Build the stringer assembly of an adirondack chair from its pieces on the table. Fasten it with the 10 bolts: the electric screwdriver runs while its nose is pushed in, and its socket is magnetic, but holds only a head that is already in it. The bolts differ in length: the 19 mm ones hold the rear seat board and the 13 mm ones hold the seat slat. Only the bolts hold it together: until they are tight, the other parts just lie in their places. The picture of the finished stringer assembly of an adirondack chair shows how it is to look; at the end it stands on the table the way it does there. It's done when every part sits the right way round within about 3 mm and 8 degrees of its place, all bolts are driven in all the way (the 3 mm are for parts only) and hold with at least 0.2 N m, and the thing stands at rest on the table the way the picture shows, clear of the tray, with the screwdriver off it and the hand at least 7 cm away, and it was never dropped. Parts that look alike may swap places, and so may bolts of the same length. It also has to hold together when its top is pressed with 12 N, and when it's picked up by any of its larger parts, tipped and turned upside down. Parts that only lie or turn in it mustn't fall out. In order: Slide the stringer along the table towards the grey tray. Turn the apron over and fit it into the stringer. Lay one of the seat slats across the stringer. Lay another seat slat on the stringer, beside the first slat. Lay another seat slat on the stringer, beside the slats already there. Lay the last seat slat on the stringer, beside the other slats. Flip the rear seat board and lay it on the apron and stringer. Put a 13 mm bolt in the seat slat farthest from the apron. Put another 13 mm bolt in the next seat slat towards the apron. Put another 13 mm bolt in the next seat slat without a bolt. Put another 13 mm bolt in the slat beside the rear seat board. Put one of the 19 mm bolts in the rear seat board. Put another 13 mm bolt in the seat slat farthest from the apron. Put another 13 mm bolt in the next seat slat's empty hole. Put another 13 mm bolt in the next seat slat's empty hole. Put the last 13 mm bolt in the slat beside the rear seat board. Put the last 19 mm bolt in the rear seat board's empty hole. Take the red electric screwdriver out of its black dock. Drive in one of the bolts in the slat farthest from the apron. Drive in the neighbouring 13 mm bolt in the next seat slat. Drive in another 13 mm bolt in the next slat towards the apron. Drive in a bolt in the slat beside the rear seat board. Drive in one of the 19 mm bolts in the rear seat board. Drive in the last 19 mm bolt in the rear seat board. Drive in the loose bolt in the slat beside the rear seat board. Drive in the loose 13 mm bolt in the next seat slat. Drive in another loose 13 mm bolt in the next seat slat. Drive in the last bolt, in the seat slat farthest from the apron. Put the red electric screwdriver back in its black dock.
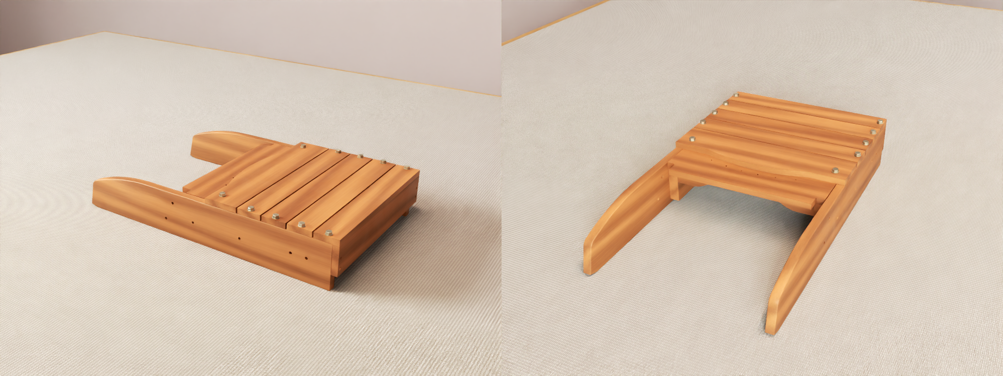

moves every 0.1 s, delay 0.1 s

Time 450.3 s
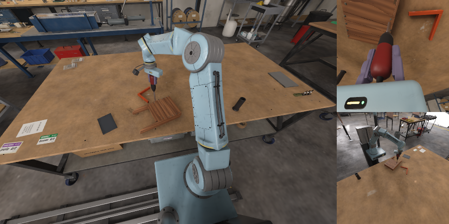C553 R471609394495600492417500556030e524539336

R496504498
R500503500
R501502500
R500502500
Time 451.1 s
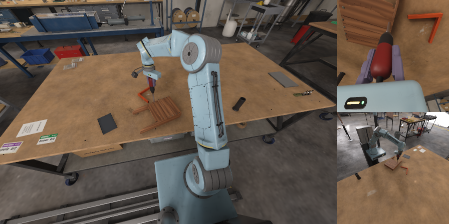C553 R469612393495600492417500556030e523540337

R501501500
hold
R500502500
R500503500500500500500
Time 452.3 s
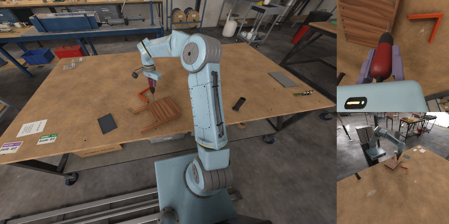C553 R469613393495600493417500556030e523540337

hold
R500503500
hold
hold
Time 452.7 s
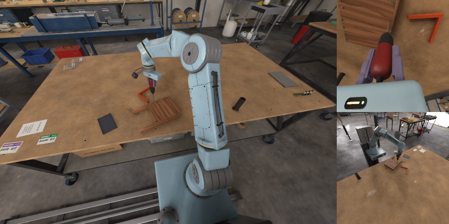C553 R469613393495600493417500556030e523540337

hold
R500503501
hold
hold
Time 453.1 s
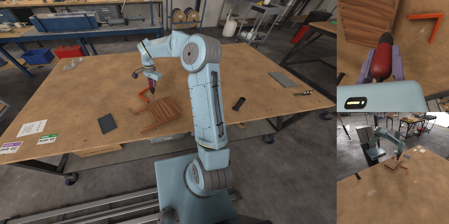C553 R469613393495600493417500556030e523540337

hold
hold
hold
R500503500
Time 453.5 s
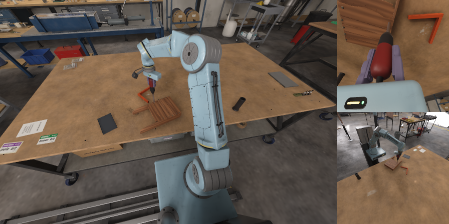C553 R469613393495600492417500556030e523540338

hold
hold
hold
hold
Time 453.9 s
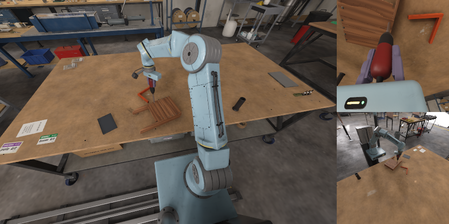C553 R469613393495600493417500556030e523540337

R500503500
hold
R500503500
hold
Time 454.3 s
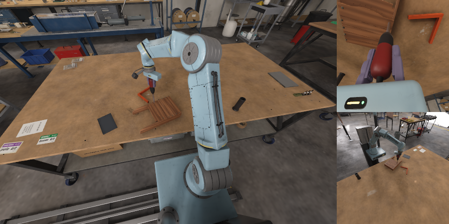C553 R469613393495600493417500556030e523540337

hold
R500504500
hold
hold
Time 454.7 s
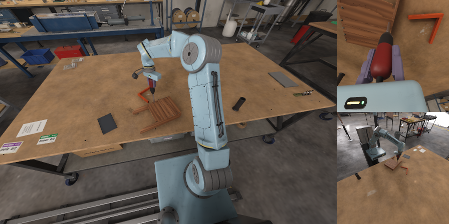C553 R469614393495600493417500556030e523540338

hold
R500504500
hold
hold
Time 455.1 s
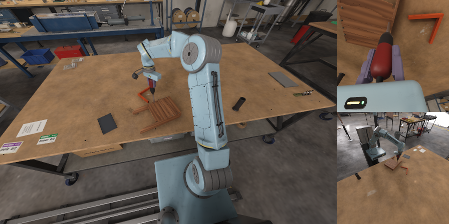C553 R469614393495600493417500556030e523540338

hold
hold
hold
hold
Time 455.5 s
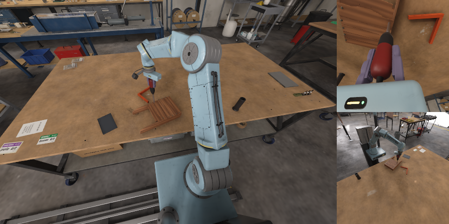C553 R469614393495600493417500556030e523540338

hold
R500504500
hold
R500504500
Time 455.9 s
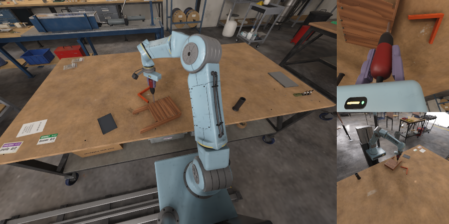C553 R469614393495600493417500556030e523540338

R500504500
hold
R500504500
hold
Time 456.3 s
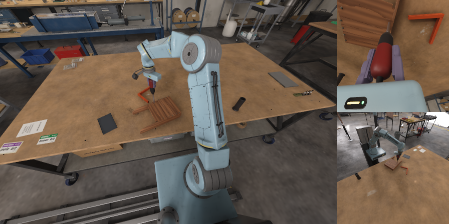C553 R469614393495600493417500556030e523540338

R500504500
hold
R500504500
hold
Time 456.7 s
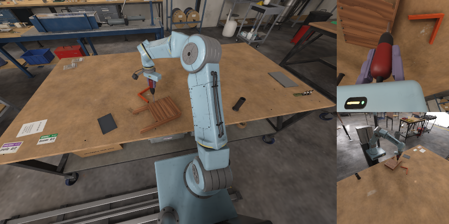C553 R469615393495600493417500556030e523540338

hold
hold
R500504500
hold
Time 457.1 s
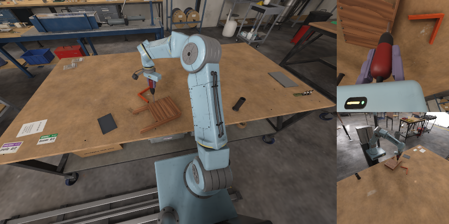C553 R469615393495600493417500555030e523540338

hold
hold
hold
hold
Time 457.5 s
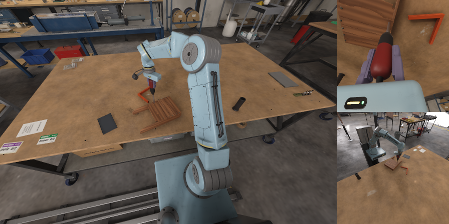C553 R469615393495600493417500556030e523540338

hold
hold
hold
hold
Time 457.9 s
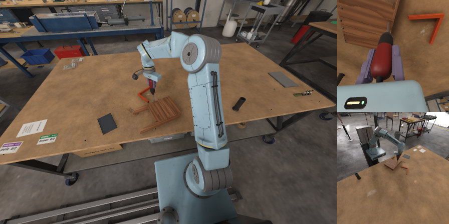C553 R469615393495600493417500556030e523540338

hold
hold
R500503500
R500500500
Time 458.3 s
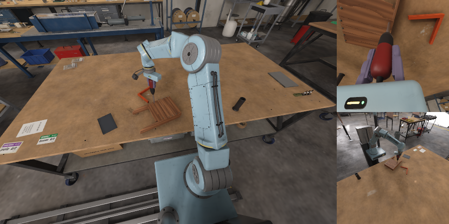C553 R469615393495600493417500556030e523540338

R502498499501500502500
R506498496503500504500
R511498493505500507500
R514499490506500510500
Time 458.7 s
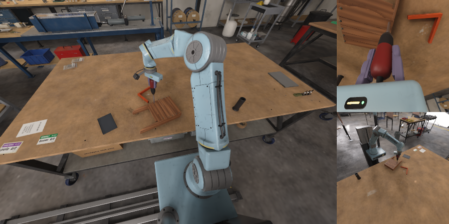C553 R470614392492600495417496556030e525538336

R517500489507500511500
R517501488508500510500
R517502489507500510500
R517503490506500509500
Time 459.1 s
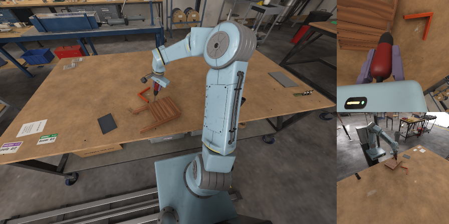C553 R478614387472596508420472554030e537531327

R514502492505500507500
R508499494503499503500
R504492497
R501483500
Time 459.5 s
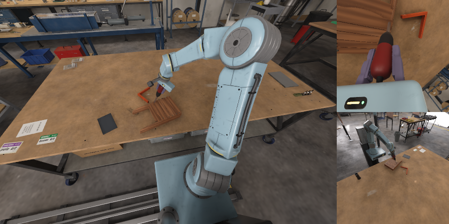C553 R483615384463592514423461551030e545527321

R499479507498500497500
R497481519493500491500
R494484528490500485500e479518529
R494490531489500483500
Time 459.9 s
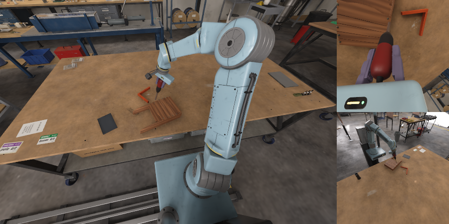C552 R482607387469595509421469553030e542527322

R495496530489500483500e465528537
R495501526490500485500
R496510514e478517518
R499513505
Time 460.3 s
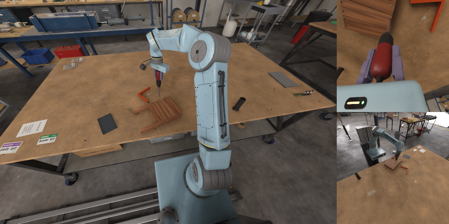C553 R480605400494600492417499555030e529539337

R501507501
hold
hold
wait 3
R499501498
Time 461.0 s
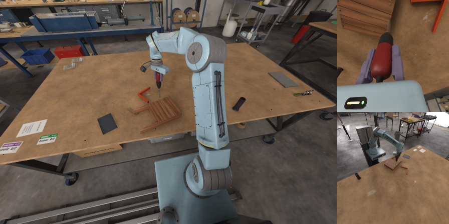C553 R480608401494600493417499555030e527540339

R496506496
R495509494
R497507497
R499504499
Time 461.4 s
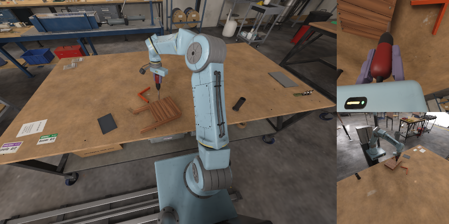C553 R478611399494600493417499555030e527540338

R500503500
R500502500
R500502500
hold
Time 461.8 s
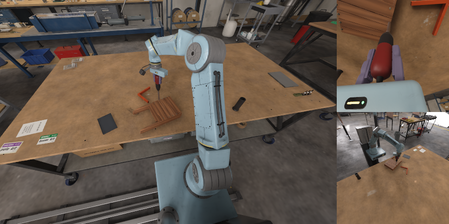C553 R478612399494600493417499555030e527541339

R500503500
hold
R500503500
R499503500
hold
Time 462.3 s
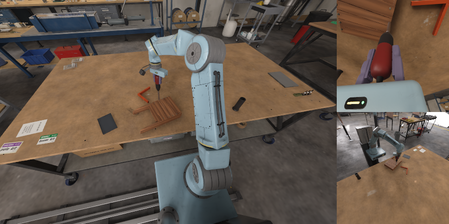C553 R478612399495600493417499555030e527541339

hold
R500504500
hold
hold
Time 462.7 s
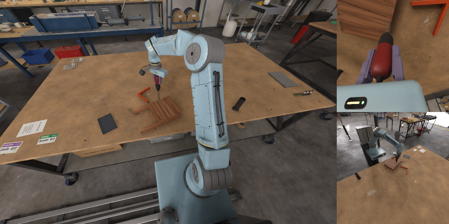C553 R478613399495600493417500555030e526541339

hold
hold
hold
R500503501
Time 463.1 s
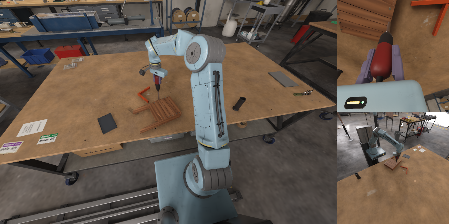C553 R478613399495600493417499555030e526541339

hold
R500504500
hold
hold
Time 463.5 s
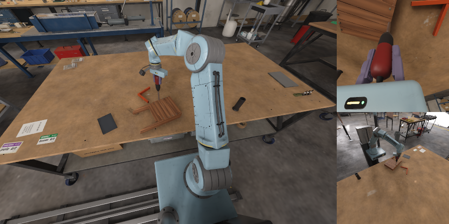C553 R478613399495600493417500555030e526541339

hold
hold
hold
hold
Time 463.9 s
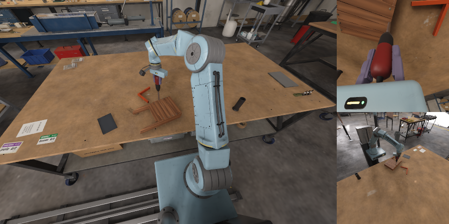C553 R478613399495600493417499555030e526541339

hold
hold
hold
R500504500
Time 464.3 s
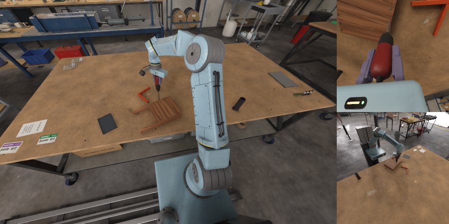C553 R478613399495600493417499555030e526541339

hold
hold
R500503501
hold
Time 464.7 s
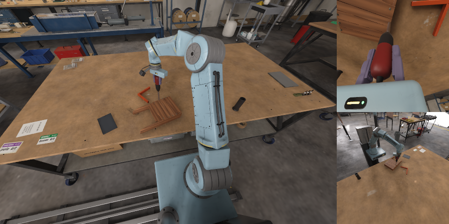C553 R478614399495600493417499555030e526541339

R500504501
R500504500
hold
hold
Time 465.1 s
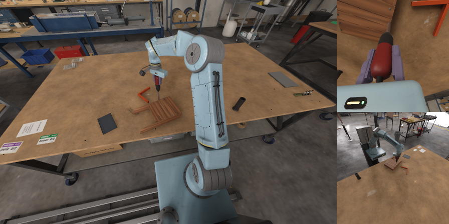C553 R478614399495600493417500555030e526541339

R500504501
hold
R500504500
hold
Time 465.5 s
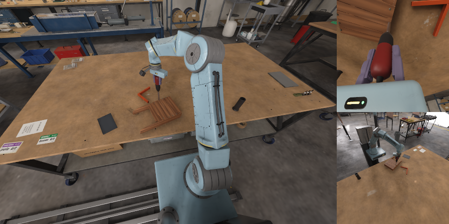C553 R478614400495600492417500555030e526541340

R500504500
hold
hold
R500504500
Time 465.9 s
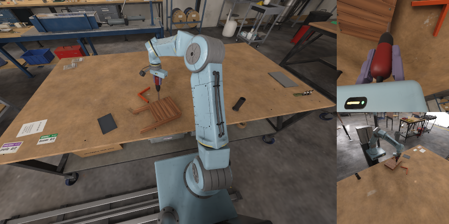C553 R478614399495600493417500555030e526541339

hold
hold
hold
hold
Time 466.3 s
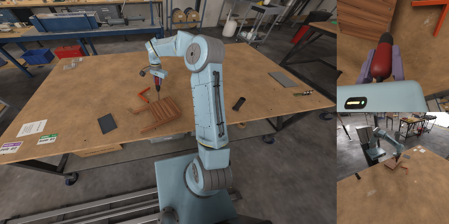C552 R478614399495600493417499555030e526541339

R500504501
hold
hold
R500504500
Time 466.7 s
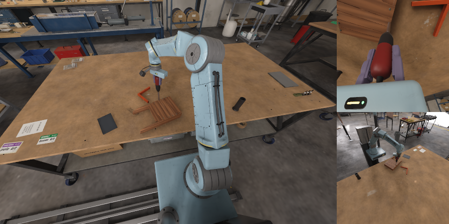C553 R478614399495600492417500555030e526541340

hold
hold
hold
R500504500
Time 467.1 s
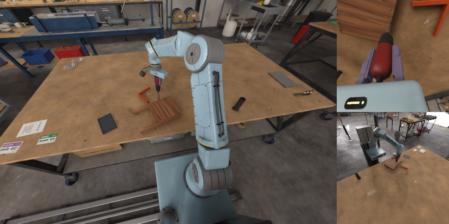C552 R478615399495600493417500555030e526541340

hold
R500504501
hold
hold
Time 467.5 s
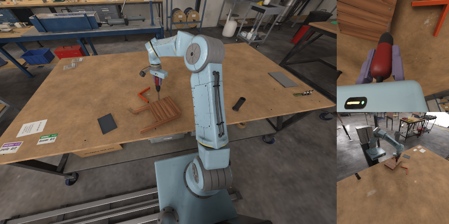C552 R478615399495600493417500555030e526541340

R500504500
hold
hold
hold
